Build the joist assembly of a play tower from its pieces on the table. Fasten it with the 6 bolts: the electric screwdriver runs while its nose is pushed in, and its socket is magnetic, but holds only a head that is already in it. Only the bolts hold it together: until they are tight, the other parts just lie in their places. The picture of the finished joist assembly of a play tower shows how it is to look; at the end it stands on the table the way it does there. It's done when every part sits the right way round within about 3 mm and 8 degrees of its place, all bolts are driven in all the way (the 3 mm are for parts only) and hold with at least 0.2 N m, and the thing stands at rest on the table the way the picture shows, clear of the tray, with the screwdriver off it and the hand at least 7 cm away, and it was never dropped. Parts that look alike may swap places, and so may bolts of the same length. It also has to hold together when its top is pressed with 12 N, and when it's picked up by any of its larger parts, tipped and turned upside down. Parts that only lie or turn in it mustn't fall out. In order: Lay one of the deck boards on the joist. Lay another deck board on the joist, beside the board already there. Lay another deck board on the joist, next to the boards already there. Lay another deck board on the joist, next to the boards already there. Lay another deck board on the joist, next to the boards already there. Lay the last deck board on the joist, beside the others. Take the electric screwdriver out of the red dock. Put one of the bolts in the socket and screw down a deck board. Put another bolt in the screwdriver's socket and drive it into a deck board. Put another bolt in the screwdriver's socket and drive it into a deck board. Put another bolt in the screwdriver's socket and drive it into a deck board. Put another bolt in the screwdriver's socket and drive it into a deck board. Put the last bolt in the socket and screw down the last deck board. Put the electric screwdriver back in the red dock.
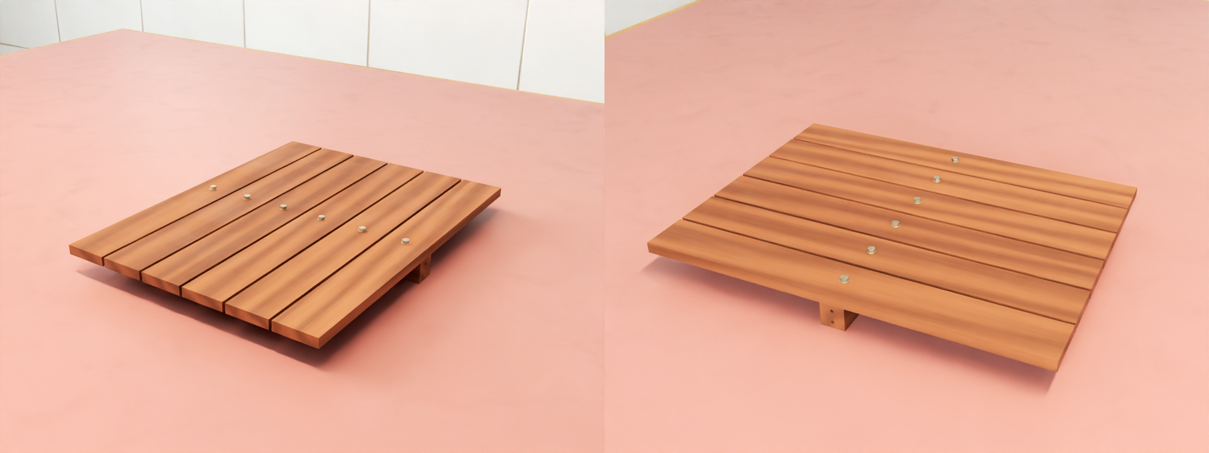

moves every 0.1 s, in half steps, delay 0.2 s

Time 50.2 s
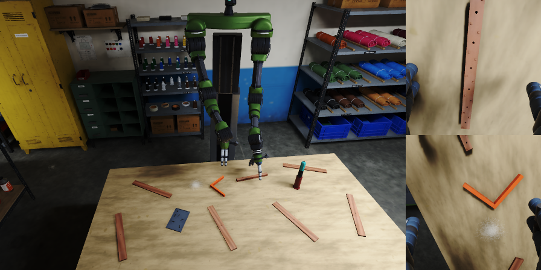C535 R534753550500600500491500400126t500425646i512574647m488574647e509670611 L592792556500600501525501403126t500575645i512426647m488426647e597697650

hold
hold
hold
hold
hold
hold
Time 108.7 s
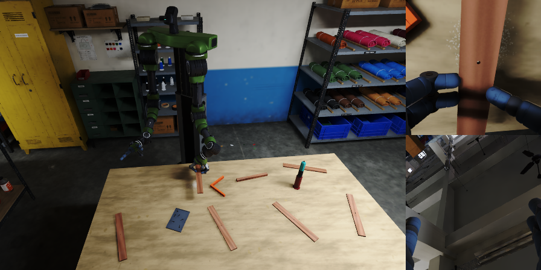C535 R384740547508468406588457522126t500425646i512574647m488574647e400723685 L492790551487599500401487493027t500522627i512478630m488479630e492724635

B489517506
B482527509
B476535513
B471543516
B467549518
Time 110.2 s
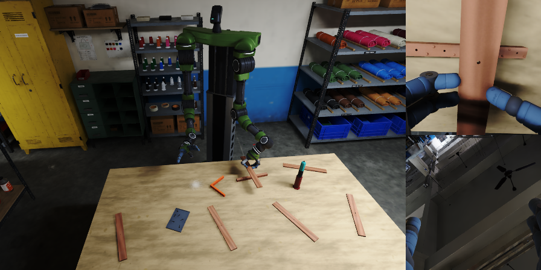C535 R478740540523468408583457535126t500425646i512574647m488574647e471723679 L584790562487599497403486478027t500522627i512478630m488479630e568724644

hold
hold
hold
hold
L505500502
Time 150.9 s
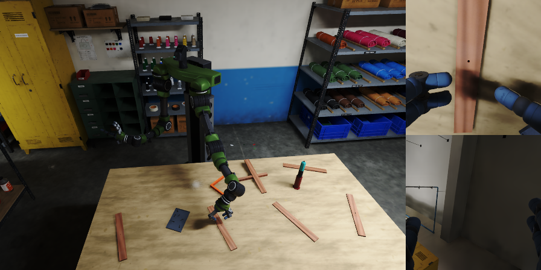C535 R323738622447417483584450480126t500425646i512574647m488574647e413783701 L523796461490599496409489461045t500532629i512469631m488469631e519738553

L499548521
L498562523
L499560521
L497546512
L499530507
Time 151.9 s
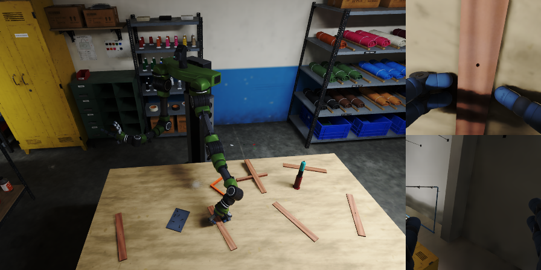C535 R323738622447417483584450480126t500425646i512574647m488574647e413783701 L522809464491599496409490461045t500532629i512470629m488470629e519741555

Lt500495500
L497508504t500500501i500504501m500504501
Lt500501500
Li500504501m500504501
hold
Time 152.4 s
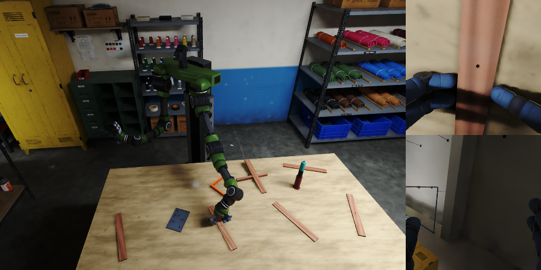C535 R323738622447417483584450480126t500425646i512574647m488574647e413783701 L523810464491600496409490461037t500528630i512474629m488474629e519741555

Li500504502m500503502
Lm500503502
Li500498501m500503501
Li500498501m500504501
Lt500495498i500503500m500502500
Lt500488495i500508498m500506498
Lt500482491i500513496m500511496
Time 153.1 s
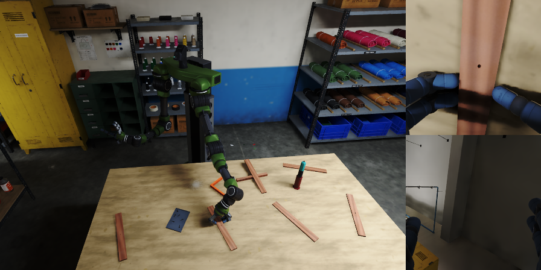C535 R323738622447417483584450480126t500425646i512574647m488574647e413783701 L523810464491600496409490461035t500529629i512477629m488478629e519741555

Lt500485492
Lt500489495
Li500512496m500511496
Lt500488495m500512496
Lt500487494i500513495
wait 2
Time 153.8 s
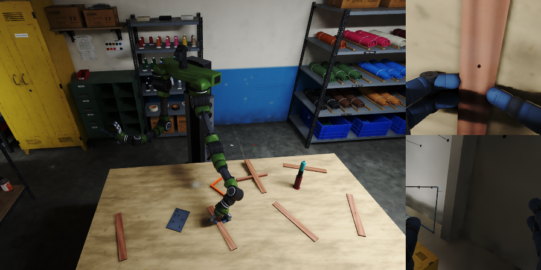C535 R323738622447417483584450480126t500425646i512574647m488574647e413783701 L523810464490599496409489461027t500523626i512479629m488479629e519741555

hold
hold
hold
hold
hold
hold
hold
Lm500512495
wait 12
R506500495503500501500 L495502504
R516502481507498505500 L497488504
R529506459516496510500 L497466504
R546510438524492517500 L497434504
R560512422531490523500 L490408507501500502500
R570516411534490526500 L469398510504502505500t500485492
R577516406537490527500 L442406514510502506500m500510496
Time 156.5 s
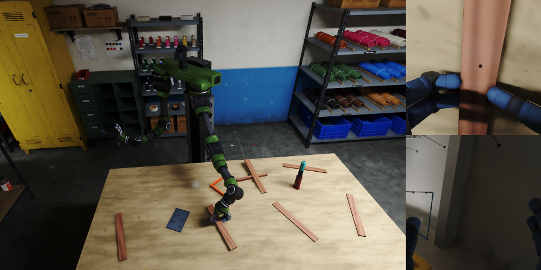C535 R329739614453416473588458478126t500425646i512574647m488574647e413783700 L522803464490599496409489461027t500524627i512480629m488480629e518744557

R578514403538490528500 L415422516513504509500i500511496
R575512402540488528500 L396436519517504512500
R574510400540488528500 L390446519518504514500
R574508400539488526500 L388450520518504514500
R576508399537488527500 L387454523518504514500
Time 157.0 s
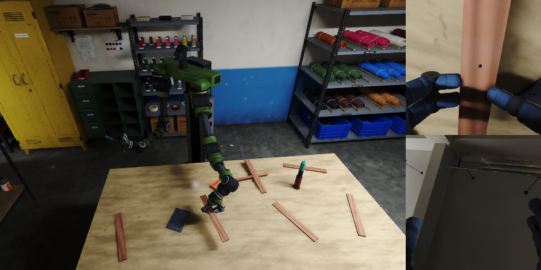C535 R346742592473420447596483476126t500425646i512574647m488574647e412783696 L507786467484599504409487462027t500523627i512480630m488480630e512744555

R574508400537488527500 L386456526518504514500
R573512403538490528500 L386458526518504514500
R573510403540490528500 L386456526518504514500
R576510404540490528500 L386454526518504514500
R580506402539488526500 L388452525518504514500
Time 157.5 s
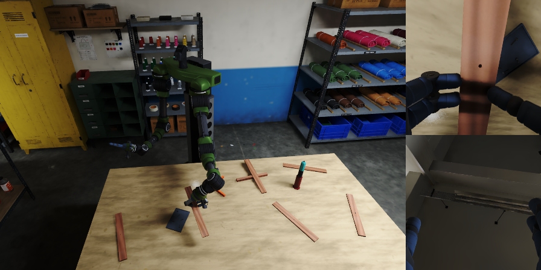C535 R362745569492434425598508483126t500425646i512574647m488574647e411781689 L482777472475595518409483462027t500523627i512480630m488480630e503743553

R579506400539488526500 L388450525518504514500
R579504400537488527500 L390452526518504514500
R579504400538488528500 L389452527519504516500
R577504401540488528500 L388454525519504516500
R577504401540490528500 L385454524518504514500
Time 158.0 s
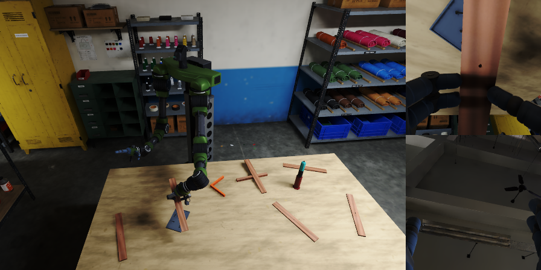C535 R378747548508456411596528495126t500425646i512574647m488574647e411779682 L460768476468590530409480463027t500523627i512480630m488480630e495741551

R575506402539490526500 L387456523518504514500
R574506405536490525500 L395458521517504512500
R564504416533490522500 L409464519514504511500
R551502436527492518500 L430470516511502508500
R533500458517494512500 L453478513508502507500
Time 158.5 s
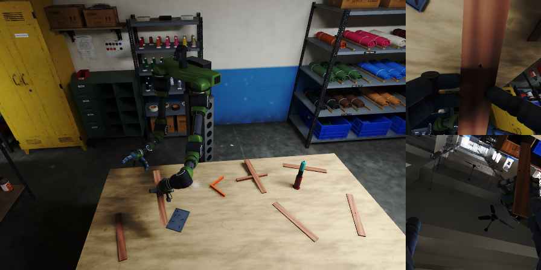C535 R395749526521486403588546513126t500425646i512574647m488574647e411774668 L436758481461581543410476462027t500523627i512480630m488480630e485735549

R517500481
R505498496504500503500 L491492504
hold
hold
hold
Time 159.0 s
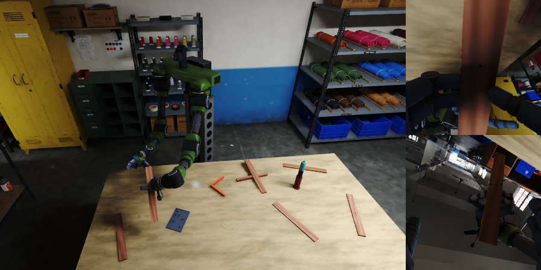C535 R402751516526500403583551522126t500425646i512574647m488574647e412770660 L426754483458577548411475462027t500523627i512480630m488480630e481732547

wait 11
Lm500510496
hold
hold
hold
Lt500485491
hold
hold
hold
hold
hold
hold
hold
hold
hold
Li500512494
hold
hold
hold
hold
hold
hold
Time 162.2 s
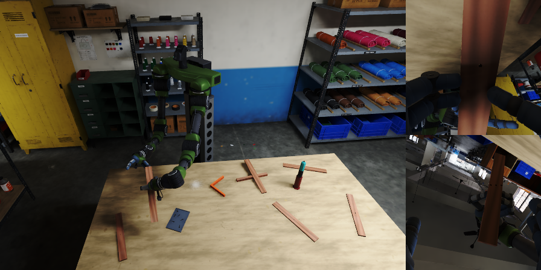C535 R402751516525500403583551522126t500425646i512574647m488574647e412770660 L425754483458577548411475462027t500523627i512480630m488480630e480732547

hold
hold
hold
hold
hold
hold
hold
hold
hold
hold
hold
hold
hold
hold
hold
hold
hold
hold
Lm500510497
hold
hold
hold
hold
hold
hold
Lm500510496
hold
hold
hold
hold
hold
hold
hold
hold
hold
hold
Li500512495
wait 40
R493496514497502499500 L495496518496502500500
R481494529495506498500 L487494537493506499500
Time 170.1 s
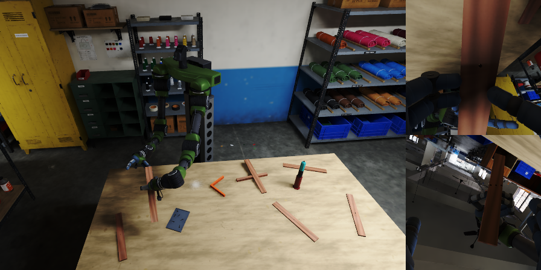C535 R402751516525500403583551522126t500425646i512574647m488574647e412770660 L425754483458577548411475462026t500523627i512480630m488480630e480732547

R462492556491512495500 L476494565488512499500
R448488580488518494500 L464494588486518498500
R435486600486522493500 L456498607484524499500
R427486608483524493500 L450504619482526500500
R424486610482524491500 L450508622482526500500
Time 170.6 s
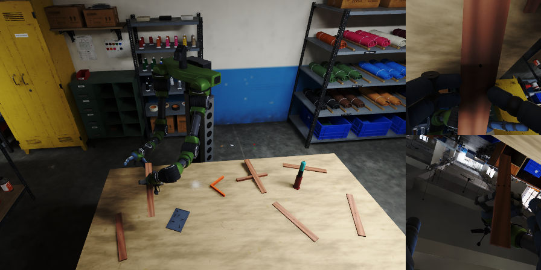C535 R395749526518495402586550513126t500425646i512574647m488574647e412773666 L421754494462581545408473471026t500523627i512480630m488480630e478740553

R425488607483524493500 L450512619481526498500
R426488604483524493500 L450516617481526498500
R427488602483524493500 L450520617481526498500
R425486602483524493500 L450524619482526500500
R427484606483524493500 L450526619482526500500
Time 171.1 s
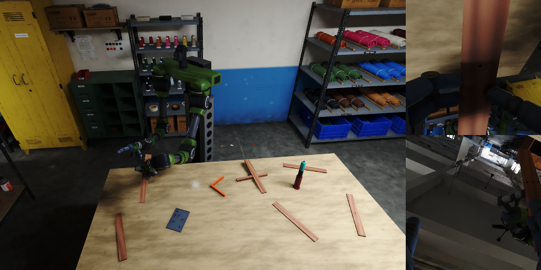C535 R376747551498482402589545490126t500425646i512574647m488574647e413781687 L409757521472588539404471495026t500523627i512480630m488480630e471757570

R426484609483524493500 L450530617482526500500
R427486606482524491500 L451532615481524498500
R426488604482524491500 L451534615481524498500
R424488605483524493500 L449538615481524498500i500512494
R426488604483524493500 L450540617482524500500
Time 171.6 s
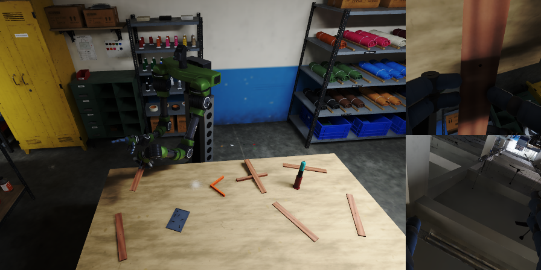C535 R360743573480471407588537469126t500425646i512574647m488574647e415783700 L399764546480593530405474517026t500523627i512480630m488480630e466767585

R430488604483524493500 L450542619482524500500
R431486602483526493500 L454544617482524500500
R431486602483524493500 L455546615482524500500
R427486602483524493500 L455550610484524499500
R423486603483524493500 L455552610484524499500
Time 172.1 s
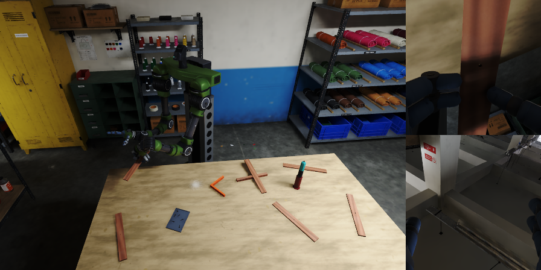C535 R345741594463462415583528452126t500425646i512574647m488574647e418784708 L389773568485597521409478536026t500523627i512480630m488480630e465773598

R425488602483526493500 L458554607484522499500
R430486600483526493500 L461556603482522500500
R443488585486522493500 L469550588485518501500
R456492565488516494500 L476542569489514501500
R472494540 L485526543494508501500
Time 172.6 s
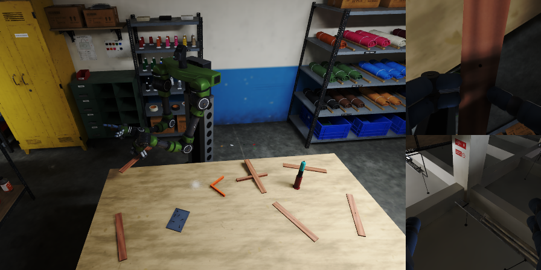C535 R329738616447455428574517435126t500425646i512574647m488574647e421784713 L380785591489599511417485553026t500523627i512480630m488480630e465777612

hold
R498498505
R503498501500502500500
R503498501
hold
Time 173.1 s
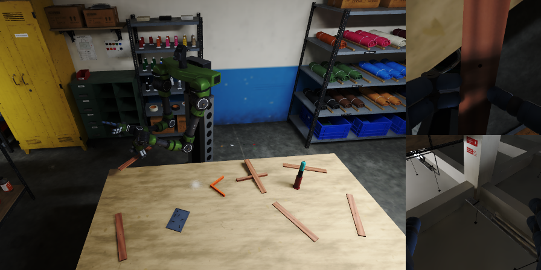C535 R324738623443454432571513431126t500425646i512574647m488574647e422783713 L377790598489599507420487558026t500523627i512480630m488480630e466778616

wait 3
B498502502
B492509512
B482520526
B472530540
B465538551
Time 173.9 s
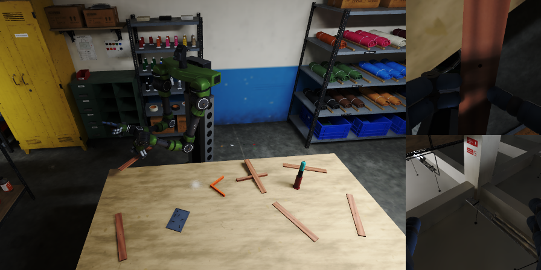C535 R325738621443454432572513431126t500425646i512574647m488574647e423783713 L379790597489599507419487557026t500523627i512480630m488480630e469778616

B460542557
B459543558
B463539553
B470532545
B479523532
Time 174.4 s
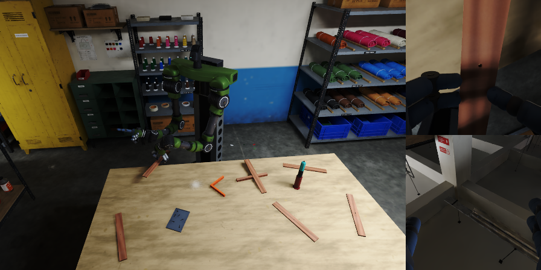C535 R367737596456454423583513445126t500425646i512574647m488574647e445783704 L424790582488599506410486541026t500523627i512480630m488480630e508778617

B489512517
B495508510
B493515517
B486529531
R516492501 B479541544
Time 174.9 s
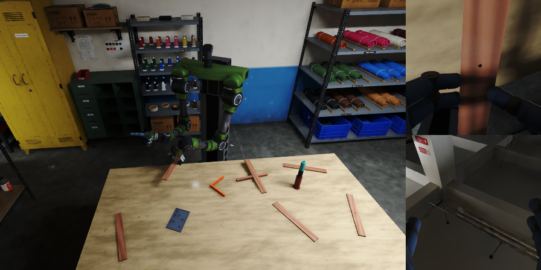C535 R391737585464454419588513454126t500425646i512574647m488574647e458783700 L449790577487599504406486532026t500523627i512480630m488480630e529778621

B475550553
B473553558
B473551556
B476545550
B482535540
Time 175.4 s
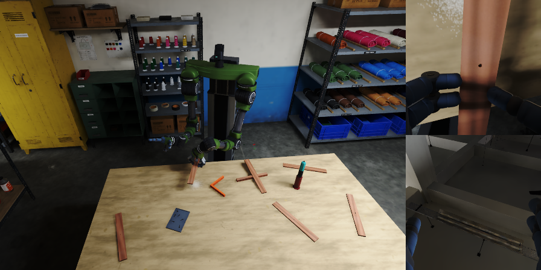C535 R434737567478454414594514469126t500425646i512574647m488574647e480783692 L492789568486599502402486516026t500523627i512480630m488480630e564778625

B489522526
B495510512
B498511511
B497522522
B494538537
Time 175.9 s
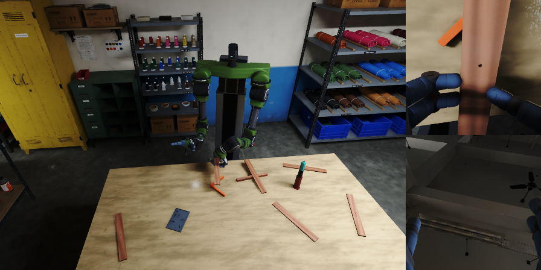C535 R467737558489454412597513481126t500425646i512574647m488574647e498783687 L525789567486599500401486504026t500523627i512480630m488480630e589778631

B491550549
B490557556
B489558558
B490554554
B492546546
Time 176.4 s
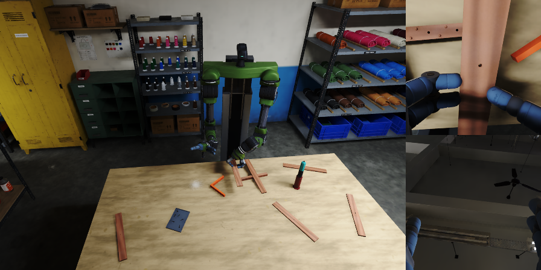C535 R507737546502454411599514495126t500425646i512574647m488574647e519783679 L563790563487599499401486490026t500523627i512480630m488480630e617778637

B494534534
B497519520
hold
hold
hold
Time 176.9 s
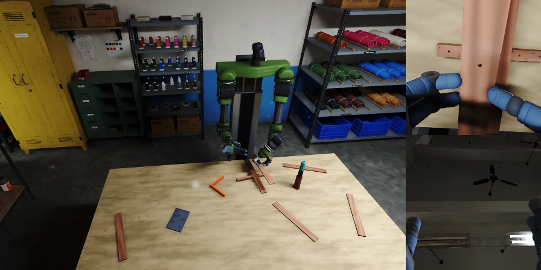C535 R551737541514454413599514509126t500425646i512574647m488574647e543783674 L604790566486599496404486475026t500523627i512480630m488480630e646778646

hold
hold
hold
hold
hold
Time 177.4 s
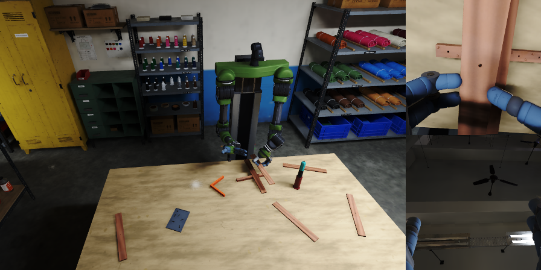C535 R549738540515454413599513509126t500425646i512574647m488574647e543783674 L602790566487599496404487475026t500523627i512480630m488480630e646778646

hold
hold
hold
hold
hold
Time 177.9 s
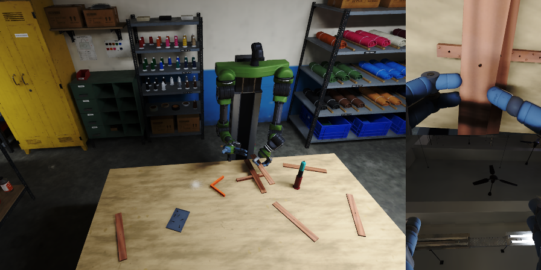C535 R549738540514454412599513509126t500425646i512574647m488574647e543783674 L602790566487599497404487475026t500523627i512480630m488480630e646778646

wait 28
L501500502
L497512504
L495528504499502498500
L492548506500502496500
L494560505
L495558504
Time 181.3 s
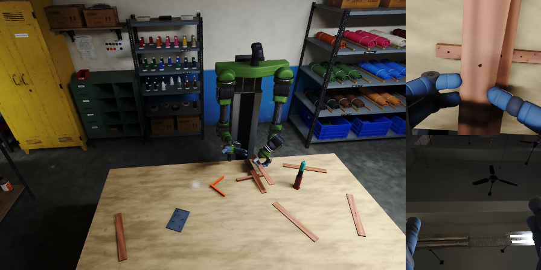C535 R549738541514454412599513509126t500425646i512574647m488574647e543783674 L602793566488599497404487476026t500523627i512480630m488480630e646779648

L500548504
L501528502
L501512502
hold
hold
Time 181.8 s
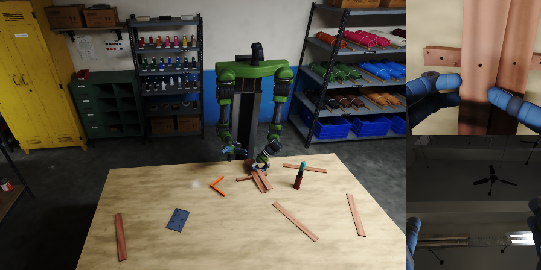C535 R549738541515454412599513509126t500425646i512574647m488574647e543783674 L601803567489599497404489476026t500523627i512480630m488480630e646780651

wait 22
L500502500
L498504501
L498506501
hold
L501502502
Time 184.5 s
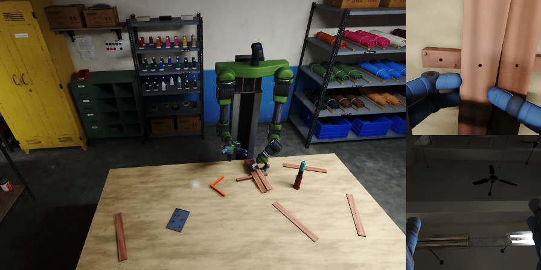C535 R549738541515454412599513509126t500425646i512574647m488574647e543783674 L601804567489599497404489476026t500523627i512480630m488480630e646780651

hold
hold
hold
hold
hold
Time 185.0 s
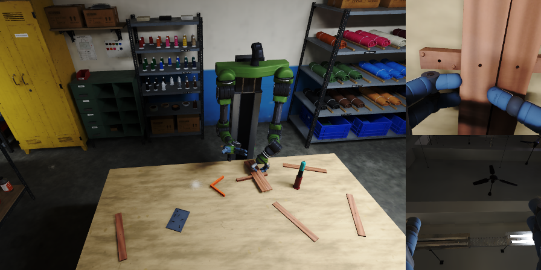C535 R549738541514454413599513509126t500425646i512574647m488574647e543783674 L601804567489599497404489476026t500523627i512480630m488480630e646780651

hold
hold
hold
hold
hold
hold
hold
hold
hold
hold
hold
hold
hold
hold
hold
hold
hold
hold
hold
hold
hold
hold
hold
hold
hold
hold
hold
hold
hold
hold
hold
hold
hold
hold
hold
hold
hold
hold
hold
Lt500486492
hold
hold
hold
hold
hold
hold
hold
hold
hold
hold
hold
hold
hold
hold
hold
hold
hold
Lm500511495
hold
Li500511495
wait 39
Lt500490495i500508497m500507497
Lt500498499i500502499m500502499
L504498503t500501500i500499500m500499500
Lt500502500i500497500m500498500
Lt500502500i500498500
